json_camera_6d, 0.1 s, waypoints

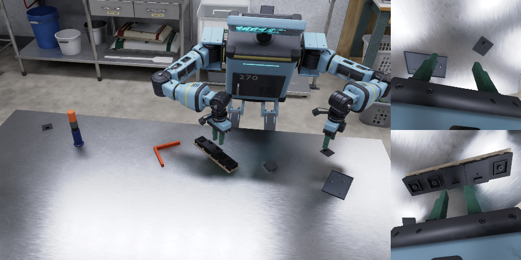R 104 45 1648, 0 79 61, -61 -48 63, 32. L 583 50 1568, 0 79 62, 61 -49 62, 70. Base. Camera 1133, 0 -79 -61
{"right": {"position": [0.104, 0.045, 1.648], "rotation": [-0.789, 0.374, -0.487, -0.614, -0.478, 0.628], "gripper": 0.032}, "left": {"position": [0.583, 0.050, 1.568], "rotation": [-0.789, -0.377, 0.484, 0.614, -0.488, 0.621], "gripper": 0.070}, "base": [0.000, 0.000, 0.000]}

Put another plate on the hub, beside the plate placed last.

{"right": {"position": [0.105, 0.046, 1.648], "rotation": [-0.789, 0.374, -0.487, -0.614, -0.479, 0.627], "gripper": 0.032}, "left": {"position": [0.583, 0.049, 1.568], "rotation": [-0.794, -0.376, 0.478, 0.608, -0.487, 0.627], "gripper": 0.070}, "base": [0.005, -0.017, 0.000]}
